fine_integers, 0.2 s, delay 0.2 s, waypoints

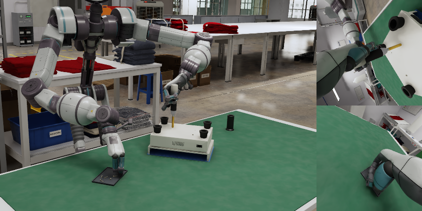R 882 -188 1, 2 7 -100, 96 -28 0, 0, tips 24 50 133, 28 66 135, 9 55 85. L 773 157 244, 86 -23 -45, 33 93 16, 0, tips 84 -118 98, 31 -55 102, 7 -54 92. Base. Camera 2296 -790 715, -84 47 -26, 48 88 3
88183,-18829,108,-24832,-18536,-910,0,2408,4958,13280,2780,6595,13478,896,5461,8461,77273,15724,24362,4500,19915,-458,0,8351,-11817,9797,3092,-5496,10218,724,-5363,9204,0,0,0

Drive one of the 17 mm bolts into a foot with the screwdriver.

88182,-18825,409,-24913,-18545,-787,133,2417,5097,13226,2803,6442,13422,893,5486,8534,77219,15822,24085,4456,19796,-480,0,8287,-11827,9836,3100,-5441,9679,688,-5524,8683,-10,20,3
